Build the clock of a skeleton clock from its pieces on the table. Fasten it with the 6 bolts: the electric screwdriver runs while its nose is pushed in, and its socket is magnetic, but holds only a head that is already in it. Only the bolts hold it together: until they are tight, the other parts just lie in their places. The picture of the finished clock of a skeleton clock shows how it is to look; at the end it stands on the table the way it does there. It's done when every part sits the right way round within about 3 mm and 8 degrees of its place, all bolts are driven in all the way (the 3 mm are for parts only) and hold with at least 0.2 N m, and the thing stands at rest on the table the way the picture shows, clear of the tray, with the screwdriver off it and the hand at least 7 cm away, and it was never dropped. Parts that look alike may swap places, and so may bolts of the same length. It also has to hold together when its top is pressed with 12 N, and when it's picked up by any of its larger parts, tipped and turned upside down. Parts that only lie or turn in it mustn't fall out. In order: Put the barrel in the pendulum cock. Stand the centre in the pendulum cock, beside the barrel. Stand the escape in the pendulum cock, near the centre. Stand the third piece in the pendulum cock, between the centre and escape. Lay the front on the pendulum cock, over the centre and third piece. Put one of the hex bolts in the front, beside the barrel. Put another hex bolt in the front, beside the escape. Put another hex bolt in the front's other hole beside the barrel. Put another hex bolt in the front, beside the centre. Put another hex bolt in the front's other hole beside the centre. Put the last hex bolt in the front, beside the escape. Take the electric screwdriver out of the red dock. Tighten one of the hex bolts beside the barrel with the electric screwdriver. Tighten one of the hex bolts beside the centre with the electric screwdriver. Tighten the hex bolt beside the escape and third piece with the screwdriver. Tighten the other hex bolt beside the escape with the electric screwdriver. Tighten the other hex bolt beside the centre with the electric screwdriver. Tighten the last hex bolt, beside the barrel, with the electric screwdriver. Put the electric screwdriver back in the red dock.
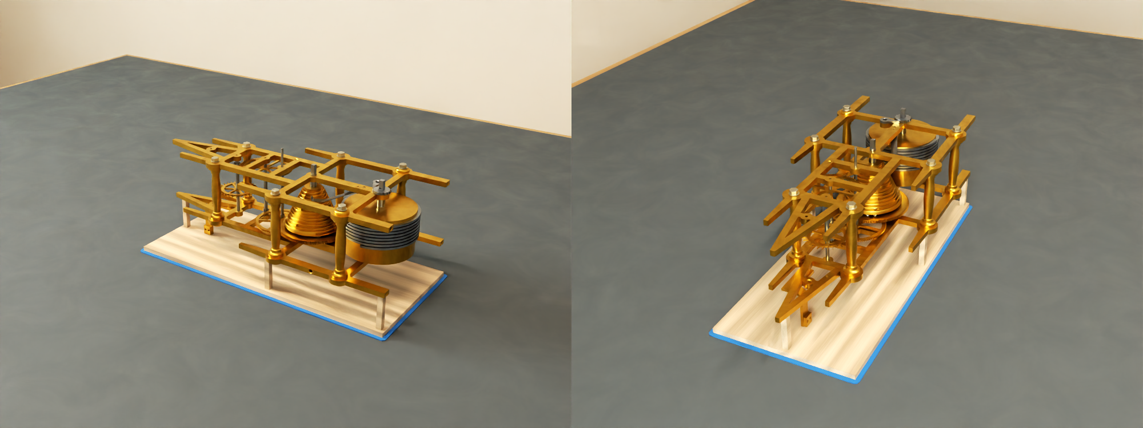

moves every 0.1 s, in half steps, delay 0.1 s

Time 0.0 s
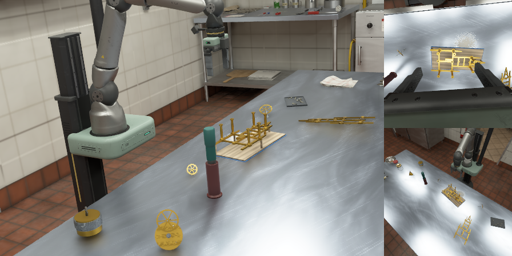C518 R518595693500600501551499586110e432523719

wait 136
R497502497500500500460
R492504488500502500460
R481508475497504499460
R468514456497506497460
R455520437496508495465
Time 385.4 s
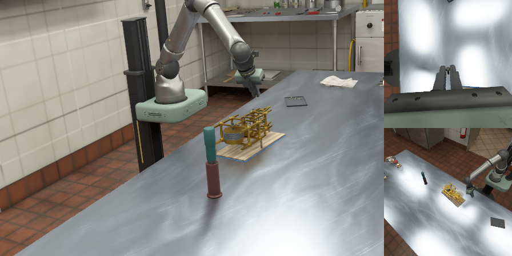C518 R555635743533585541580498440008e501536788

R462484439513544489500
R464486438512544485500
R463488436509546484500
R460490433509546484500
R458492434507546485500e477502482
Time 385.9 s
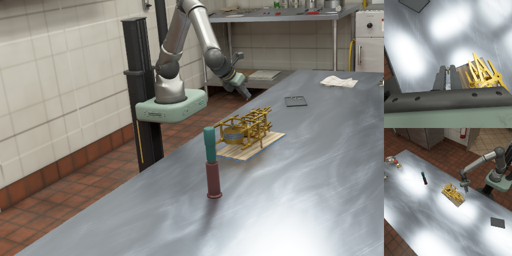C518 R545631726559575530548498412008e493536781

R460496433507546483500
R460496433505544484500
R457498430502544482500
R458498432498546482500
R458498432496546482500
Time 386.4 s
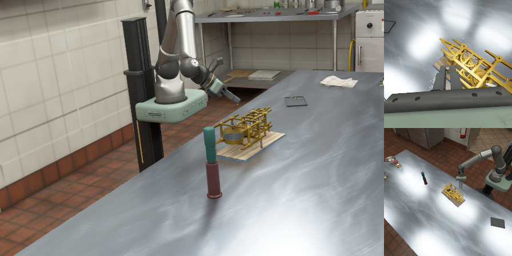C518 R533630707578562502506496400008e486536776

R457496430496546482500
R457498430498546482500
R458498432498544482500
R456496433496544482500
R458502440497540484500
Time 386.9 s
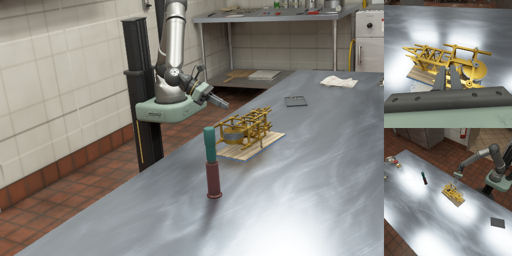C518 R520629686580547463460497409008e481537773

R465514453498532488500
R476524468497522492500
R491526486
R499518498
R500508500
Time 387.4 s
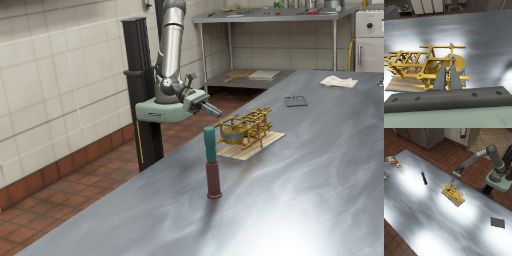C518 R516634680577542452448498415008e480541768

hold
hold
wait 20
R502502499
R502504499
R502506499
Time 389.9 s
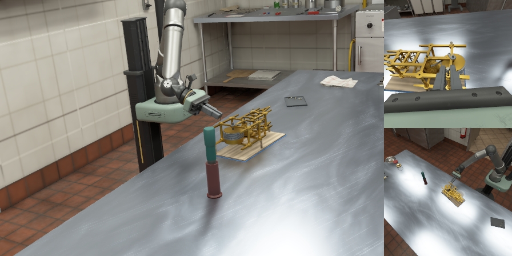C518 R516635680577542452448498415008e480541768

hold
R500502500
R500502500
R501504502
R501504502
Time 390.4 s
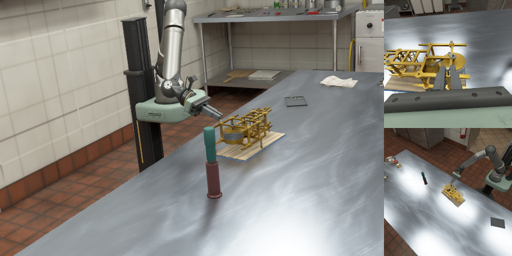C518 R516635681577542452448498415008e481542767

R500504500
R500504500
hold
R500502500
hold
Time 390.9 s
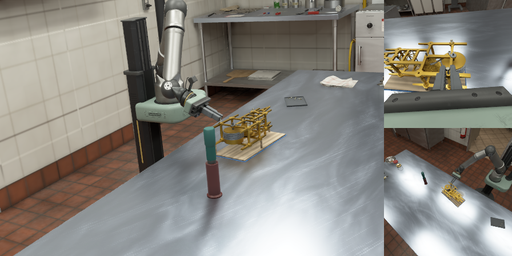C518 R516636681577542452448498415008e481542767

hold
hold
hold
hold
hold
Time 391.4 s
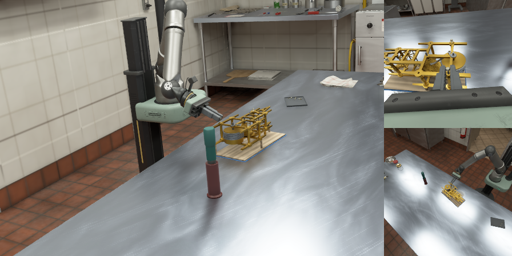C518 R516636681577542452448498415008e481542767

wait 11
R500502500
R500504500
R500504500
R500506500
R500506500
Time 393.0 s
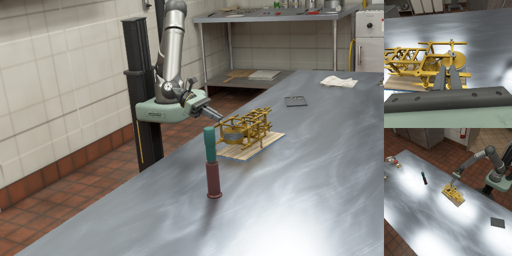C518 R516637681577542452448498415008e481543766

R500504500
R500502500
hold
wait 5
R500504500500500500507
hold
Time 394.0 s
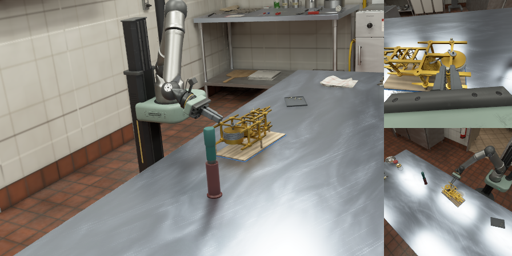C518 R516638681577542452448498415015e481543766

hold
R497496503
R491492505
R486482509
R484470510
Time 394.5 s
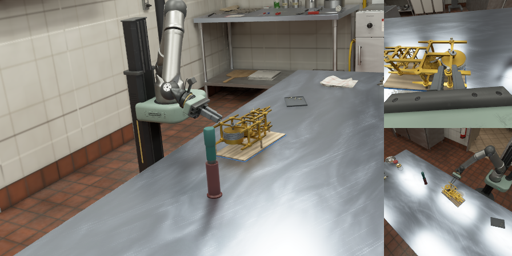C518 R515636682577542452448498415015e480542767

R488460508
R491460505
R496468501
R496478501
R498490501
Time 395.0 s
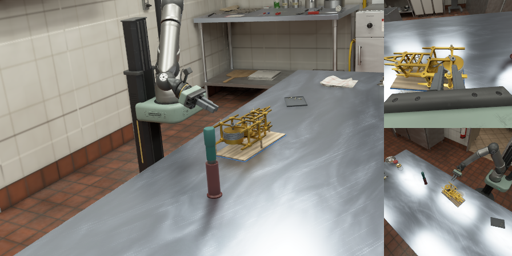C518 R512627683577542452448498415015e478537773

hold
hold
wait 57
R503500501500500500497
R506500506501494502507
R515500514500484506500
